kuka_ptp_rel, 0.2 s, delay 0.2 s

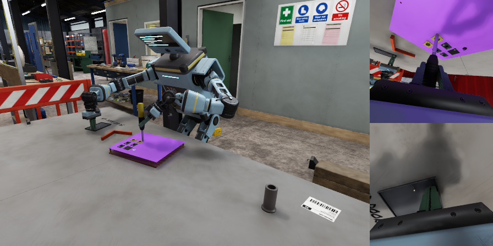R joints 101 28 -76 62 -107 87 -75, 638 -245 15, 0 0 -100, 96 29 0, 2. L joints 78 58 -50 117 67 -56 8, 557 208 136, 53 -49 -69, 68 74 -1, 30. Torso joints 369. Base. Camera 1184 1174 523, -66 -68 -32, -71 70 0

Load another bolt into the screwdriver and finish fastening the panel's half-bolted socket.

R: GRIP(0.4)
L: PTP_REL {A1 -0.12, A2 0.11, A3 0.01, A4 0.04, A5 0.00, A6 0.12, A7 -0.05}
L: GRIP(0.3)
